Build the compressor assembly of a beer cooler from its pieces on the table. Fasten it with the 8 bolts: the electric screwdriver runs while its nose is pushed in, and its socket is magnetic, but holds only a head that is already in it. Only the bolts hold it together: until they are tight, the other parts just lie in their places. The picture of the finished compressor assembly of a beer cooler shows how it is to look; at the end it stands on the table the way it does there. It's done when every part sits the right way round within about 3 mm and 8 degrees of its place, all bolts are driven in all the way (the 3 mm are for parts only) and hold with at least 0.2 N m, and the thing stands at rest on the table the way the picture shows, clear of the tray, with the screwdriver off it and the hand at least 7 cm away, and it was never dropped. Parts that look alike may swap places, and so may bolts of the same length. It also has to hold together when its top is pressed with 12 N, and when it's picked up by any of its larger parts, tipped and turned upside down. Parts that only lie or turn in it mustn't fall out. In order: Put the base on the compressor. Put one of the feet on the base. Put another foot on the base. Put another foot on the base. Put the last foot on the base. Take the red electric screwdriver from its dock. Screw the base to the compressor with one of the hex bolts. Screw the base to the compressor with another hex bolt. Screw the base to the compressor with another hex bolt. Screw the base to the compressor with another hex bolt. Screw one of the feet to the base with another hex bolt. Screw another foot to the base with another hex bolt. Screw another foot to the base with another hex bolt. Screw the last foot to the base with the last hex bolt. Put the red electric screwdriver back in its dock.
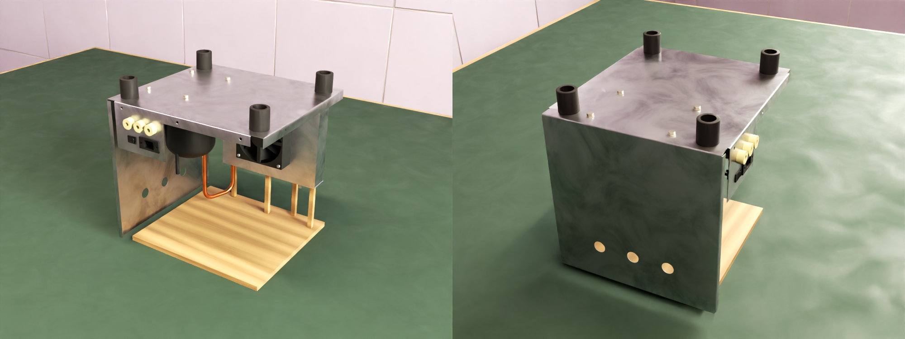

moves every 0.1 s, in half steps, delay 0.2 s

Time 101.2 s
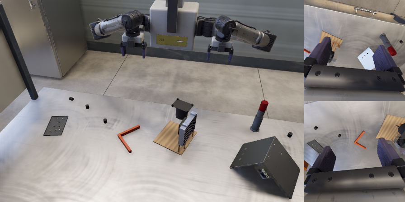C540 R479651518501600501598500478094e429641573 L587660522500600501598500479094e653650553

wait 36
R500492500 L500492500
R500480500e500480500 L500480500e500480500
R500466500e500464500 L500466500e501464501
R500454500e497452500 L500454500e501452501
R500446500e500446500 L500446500e500446500
R500438500e499436499 L500438500e500436500
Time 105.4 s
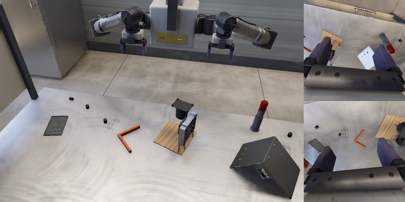C540 R479645518501600501598500478094e429637573 L587655522500600501598500479094e653646553

R499434499e499432499 L501434499e501432499
R500430500e497430497 L500432500e501430499
R500432500e496432496 L500432500e503432497
R500438500e494436495 L500438500e503436497
R500448500e491446492 L500446500e504444496
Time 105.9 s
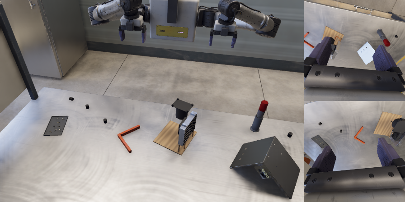C540 R479628518501600501598499479094e430620573 L587638522500600501598500479094e652629553

R500458500e491456492 L500458500e504456493
R500470500e491466492 L500470500e504468493
R500484500e491482492 L500486500
L500496500e504494496
Re496500496
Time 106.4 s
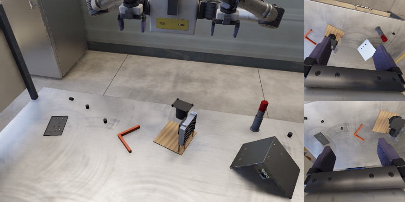C540 R479617518501600501598499479094e430607573 L587626522500600501598500479094e652616553

hold
hold
hold
hold
hold
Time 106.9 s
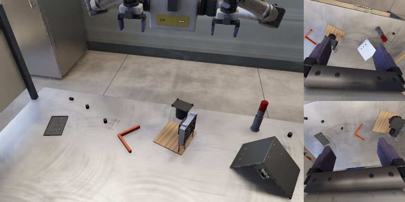C540 R479617518501600501598500478094e429607573 L587626522500600501598500479094e653616553

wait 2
B502500503
B507500508
B514500515
B521500522
B527499529
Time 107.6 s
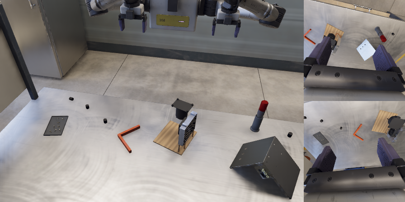C540 R481617516501600501598500480094e429607570 L588626521500600501598500480094e653616553

B533498534
B540497540
B545496546
B551494552
B555491556
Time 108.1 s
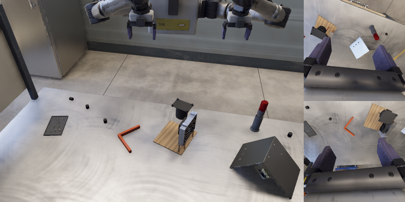C540 R491617497501600501600500490094e435607544 L598626513500600501600500491094e660616551

B560488560
B563484563
B566480566
B567477568
B568473570
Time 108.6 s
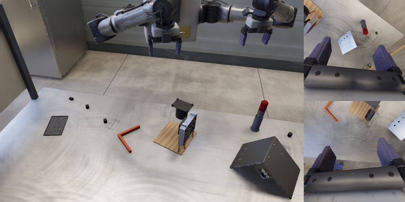C540 R516617457500600501599500514094e449607495 L616626497500600501599500514094e667616549

B567468570
B565465570
B563463569
B559460568
B555459566
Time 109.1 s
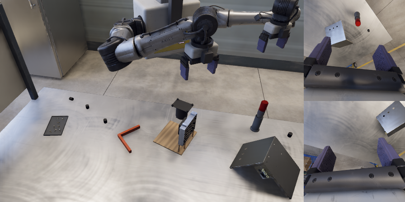C540 R541617424500600501593500536094e470607441 L629626486499600501593501537094e667616548

B550459563
B544459559
B539460556
B535462551
B530465546
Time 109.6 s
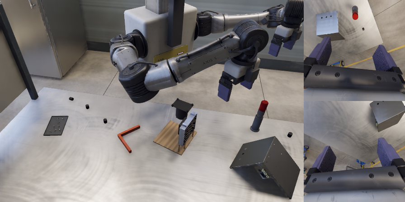C540 R566616398500600501582500557094e492607398 L637626480499600500582500558094e659616549

B524469541
B519474535
B515478528
B511483521
B507488515
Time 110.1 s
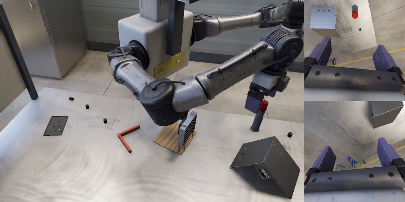C540 R583617386499600501571500571094e509607374 L638626478499600500570500571094e649616550

B504494508
hold
hold
hold
hold
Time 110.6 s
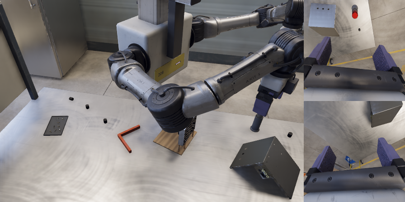C540 R586617383499600501568500573094e514607368 L638626478499600500568500574094e645616550

hold
hold
hold
hold
hold
hold
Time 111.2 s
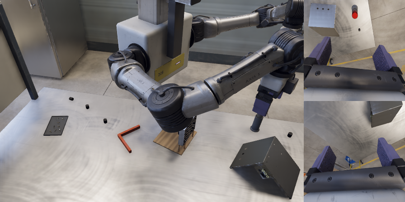C540 R586617384499600501568500573094e514607368 L638626478499600500568500574094e645616551

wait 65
R499506501501504501497 L503508506
R500514503507510504500e493494499 L506524514e495498528
R500526506513516507490e489490498 L512544528e489494550
R499534507519522509495e488494495 L519560539e485502563
R499540507522526509497e490502493 L523572546
R499542507523528510500e490504493 L525578550
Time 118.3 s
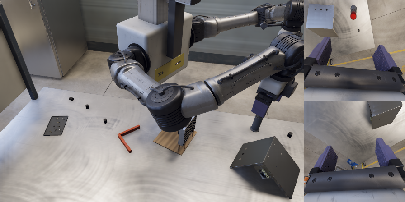C540 R586619384497600506573498568084e513606368 L640631481499600500568500574094e644615556

R500546508523528510492 L525582550
R503550508523528510500e495526493 L525580550
R505552507524528509493 L524578547500498500500
R504548504524528509500 L523572546
R503548503524528509494 L519560539
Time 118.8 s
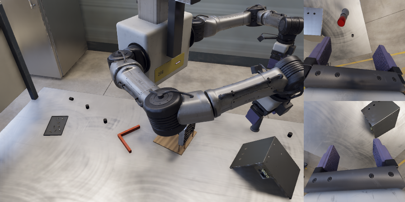C540 R586631386492596528588493547076e511609366 L646651494499600500568501574094e639622573

R503550506524526509500 L514544529
R503550503524526509494 L509526517
R504550501524526509500
R504552498524526509494
R504556501524526509500
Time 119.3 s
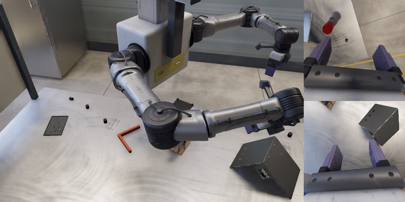C540 R587643387494587548597493525061e509620364 L650665502499600500567501574094e635626582

R504558501524526509494
R507558501524526509500 L500500500
R509558502527526509494e487544499
R509556502527526509500
R507554501524526509494
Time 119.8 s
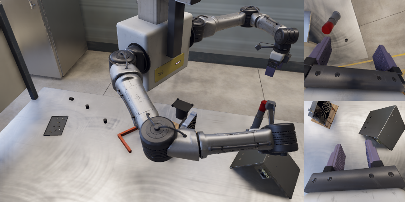C540 R588658387501574567600498500047e506633363 L651665503499600500567501574094e635626582

R509556502524524509500
R512558505527524509494
R513558507527524509500
R512560508527524509495
R510562510527524509500
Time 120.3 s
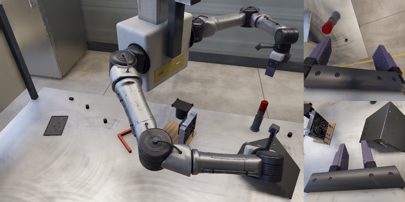C540 R591675388515554583596511476029e504645364 L651665502499600500567501574094e635627582

R510562510527524509500
R512562511526524510500e494548516
R515562514527524512500
R515562516529522510500e500566530
R515562519529522510500e497574538
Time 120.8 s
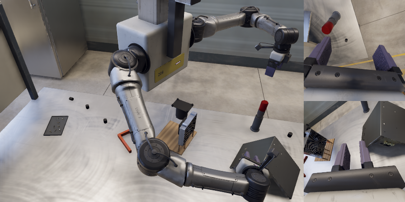C540 R594691390530534589587527460024e502660368 L651665503499600500567501574094e635627582

R515562519527522512500e496572540
R516558521527522512500e496566543 Le499494501
R516560523527522512500e498566547
R514560526527522512500e499562551
R514558529527522512500e498560552
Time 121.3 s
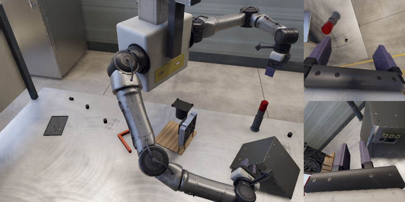C540 R598708395546515588575547453024e502677377 L651666502499600500567501574094e635626582

R512548525523518510500
R511538521517514508500
R508522512510508507500e500524524
hold
hold
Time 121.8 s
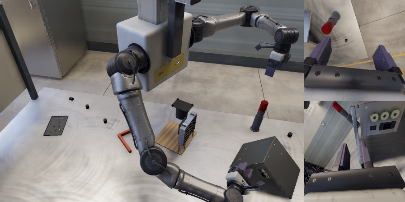C540 R601721401560501580561564454024e502690389 L651665503499600500567501574094e635626582

R500500500500500500500
hold
R500500500
hold
hold
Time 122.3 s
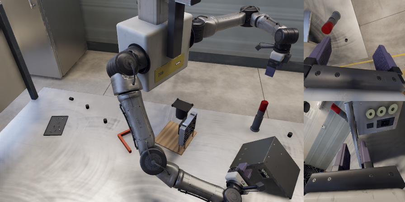C540 R601723402561500580560566454024e502692391 L651665502499600500567501574094e635626582

hold
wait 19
R503500503
R510502515501500499500
R521502527501498499500
R527500536
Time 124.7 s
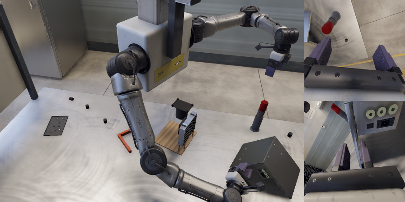C540 R602722402561500580560566454024e502692391 L651665502499600500567501574094e635626582

R527498536
R523500535
R521500533
R521502533
R520502529
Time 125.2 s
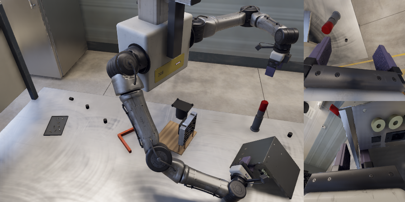C540 R608723411560499580561566455024e507693395 L651665502499600500567501574094e635626582

R512502517
hold
hold
hold
hold
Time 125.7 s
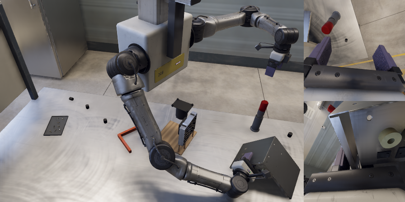C540 R612723416560499580561566455024e510694398 L651665503499600500567501574094e635626582

hold
hold
hold
R500500500499500499476
hold
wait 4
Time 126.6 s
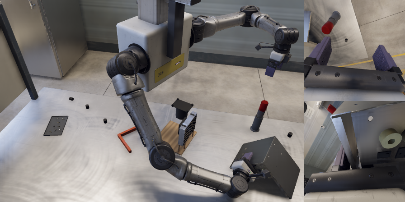C540 R612723416560499580561565455024e510694398 L651665502499600500567501574094e635626582

hold
hold
hold
hold
hold
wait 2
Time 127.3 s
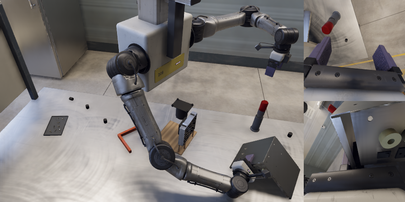C540 R611723416559499580561565455001e510694398 L651665503499600500567501574094e635626582

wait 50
R501492501
R501476501500502500500
R500456508503504500500
R495438520507510498500e458504480
R490430537510518495500
R482426554513524495500
R478424562513528495500
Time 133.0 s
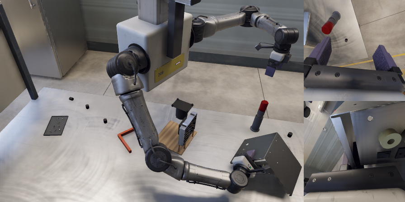C540 R611715418563498578559567455001e505694395 L651665502499600500567501574094e635626582

R478422565505528491500
R478422562497526486500
R475420559487520485500
R468422558478512482500
R465422552472504480500
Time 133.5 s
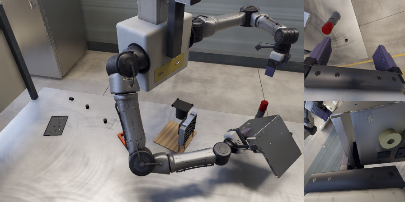C540 R606696434579490560550567445001e490699394 L651665503499600500567501574094e635626582

R462426550469500480500
R458428548468498481500
R452430546468494481500e541372421
R451434542468492481500
R449438543468492481500
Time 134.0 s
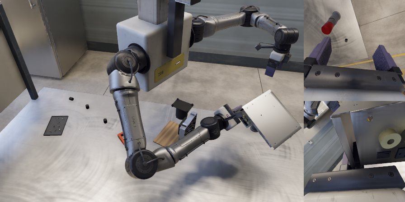C540 R597676448582491557555543428001e493678375 L651665503499600500567501574094e635626582

R448436542468490481500
R449440540470490483500
R453446539474490484500
R463458534480492487500
R475470524487494491500
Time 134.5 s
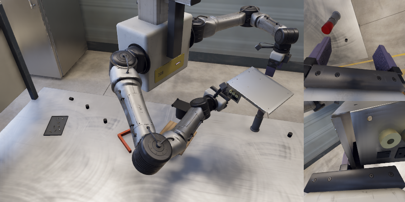C540 R583660459577497564564513424001e502647363 L651665502499600500567501574094e635626582

R485480513491496495500
R493490505496498496500
hold
hold
hold
